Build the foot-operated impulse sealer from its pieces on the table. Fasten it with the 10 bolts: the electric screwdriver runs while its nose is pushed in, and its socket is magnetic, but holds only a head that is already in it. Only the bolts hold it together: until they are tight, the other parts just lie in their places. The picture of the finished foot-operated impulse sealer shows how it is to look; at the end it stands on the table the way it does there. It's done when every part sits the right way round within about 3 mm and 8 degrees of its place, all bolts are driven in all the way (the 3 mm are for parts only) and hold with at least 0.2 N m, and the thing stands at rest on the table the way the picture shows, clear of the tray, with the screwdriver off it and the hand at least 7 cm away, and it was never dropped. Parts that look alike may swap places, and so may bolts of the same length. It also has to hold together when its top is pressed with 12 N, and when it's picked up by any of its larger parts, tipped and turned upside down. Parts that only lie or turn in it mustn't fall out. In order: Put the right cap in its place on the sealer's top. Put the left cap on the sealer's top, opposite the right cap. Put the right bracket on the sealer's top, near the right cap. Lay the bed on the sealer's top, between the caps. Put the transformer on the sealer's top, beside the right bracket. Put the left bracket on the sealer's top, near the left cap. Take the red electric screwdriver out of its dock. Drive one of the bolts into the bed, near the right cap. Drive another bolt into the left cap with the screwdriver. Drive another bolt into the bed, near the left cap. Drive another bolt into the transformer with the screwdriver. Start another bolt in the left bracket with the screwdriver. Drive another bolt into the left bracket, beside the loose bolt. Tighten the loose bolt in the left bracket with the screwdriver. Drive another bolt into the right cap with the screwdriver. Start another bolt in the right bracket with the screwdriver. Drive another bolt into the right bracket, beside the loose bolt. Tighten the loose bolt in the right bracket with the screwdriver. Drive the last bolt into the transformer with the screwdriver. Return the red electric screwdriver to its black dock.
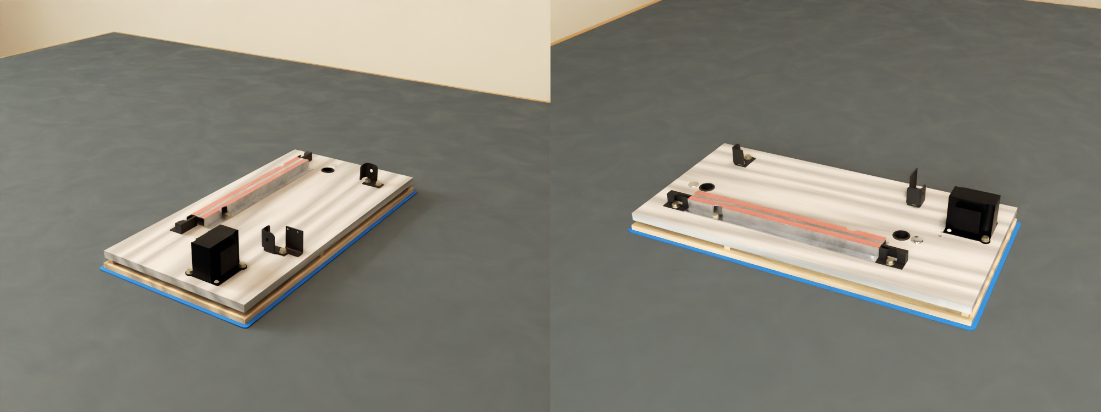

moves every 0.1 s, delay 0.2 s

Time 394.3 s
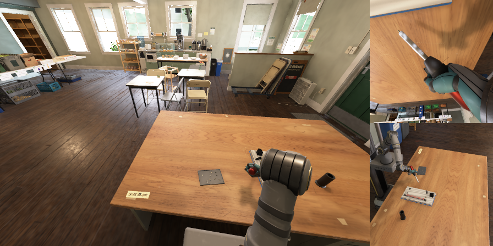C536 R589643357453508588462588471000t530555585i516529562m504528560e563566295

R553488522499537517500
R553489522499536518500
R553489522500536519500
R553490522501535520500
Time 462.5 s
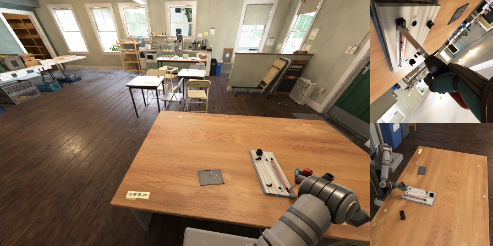C536 R654645347545510589411512544000t531555586i517529560m505529560e594587288

hold
R499499500i501507482
hold
R499499499
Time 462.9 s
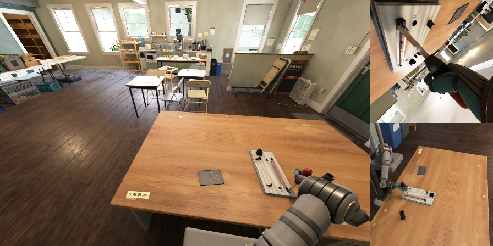C536 R654645347545510589411512544000t531555586i516530560m505529560e594587288

hold
hold
R501500500
hold
R501500501
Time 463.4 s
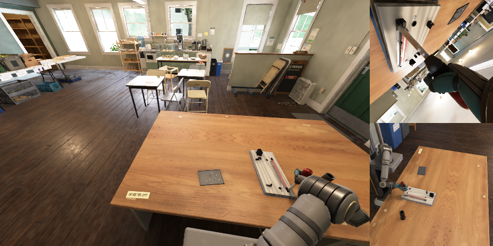C536 R654645347545510589411512544000t531555586i516529560m505529560e594587288

R500500501
hold
R499500500
R499500500
R499500500
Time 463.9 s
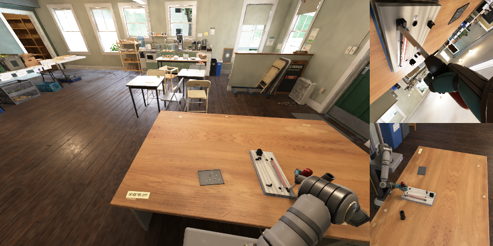C536 R654645347545510589411512544000t531555586i516529560m505529560e594587288

hold
hold
hold
Rt497509494
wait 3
